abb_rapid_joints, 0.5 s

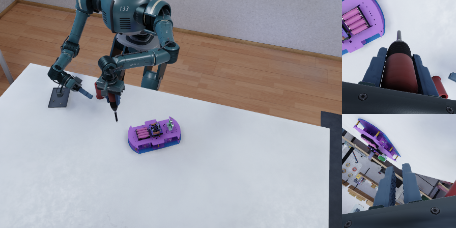R joints 34 8 -29 82 79 -78 65, 480 57 96, -8 89 -45, -57 -41 -71, 12. L joints 96 40 -83 72 92 -102 40, 555 274 237, -1 0 -100, 14 -99 0, 35. Torso joints 342. Base. Camera 1404 1029 1378, -59 -32 -74, -48 88 0
T_ROB_R: MoveAbsJ [34.2,7.7,-29.0,81.7,79.5,-78.3,64.7], vmax, fine, tool0;
T_ROB_R: g_MoveTo 11.7;
T_ROB_L: MoveAbsJ [95.8,40.4,-83.0,72.3,91.5,-101.7,40.1], vmax, fine, tool0;
T_ROB_L: g_MoveTo 35.4;
Set_torso [342.4];
Set_base [0.0,0.0,0.0];

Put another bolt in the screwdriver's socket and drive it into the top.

T_ROB_R: MoveAbsJ [40.1,9.5,-36.1,80.5,76.5,-82.1,34.2], vmax, fine, tool0;
T_ROB_L: MoveAbsJ [94.9,42.0,-84.4,53.7,87.6,-99.4,8.9], vmax, fine, tool0;
T_ROB_L: g_MoveTo 0.1;
Set_torso [344.0];
Set_base [0.0,0.1,0.0];
